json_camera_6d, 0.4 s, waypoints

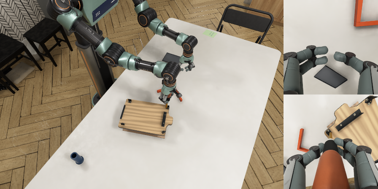R 145 22 1046, 5 54 84, -74 58 -33, 18, tips 0 -20 145, 12 15 146, -12 16 146. L 291 -166 1281, 5 55 83, -98 18 -5, 11, tips 0 15 130, 12 -13 131, -12 -13 131. Base. Camera 1088, -5 -56 -83
{"right": {"position": [0.145, 0.022, 1.046], "rotation": [0.669, 0.608, -0.427, -0.741, 0.584, -0.331], "gripper": 0.018, "thumb": [0.000, -0.020, 0.145], "index": [0.012, 0.015, 0.146], "middle": [-0.012, 0.016, 0.146]}, "left": {"position": [0.291, -0.166, 1.281], "rotation": [0.176, 0.814, -0.553, -0.983, 0.175, -0.055], "gripper": 0.011, "thumb": [0.000, 0.015, 0.130], "index": [0.012, -0.013, 0.131], "middle": [-0.012, -0.013, 0.131]}, "base": [0.000, 0.000, 0.000]}

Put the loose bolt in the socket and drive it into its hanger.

{"right": {"position": [0.145, 0.027, 1.053], "rotation": [0.670, 0.607, -0.427, -0.740, 0.589, -0.325], "gripper": 0.004, "thumb": [0.000, 0.011, 0.129], "index": [0.012, -0.011, 0.132], "middle": [-0.012, -0.010, 0.132]}, "left": {"position": [0.292, -0.166, 1.281], "rotation": [0.176, 0.814, -0.553, -0.983, 0.175, -0.055], "gripper": 0.010, "thumb": [0.000, 0.014, 0.130], "index": [0.012, -0.013, 0.131], "middle": [-0.012, -0.012, 0.131]}, "base": [0.000, 0.000, 0.000]}
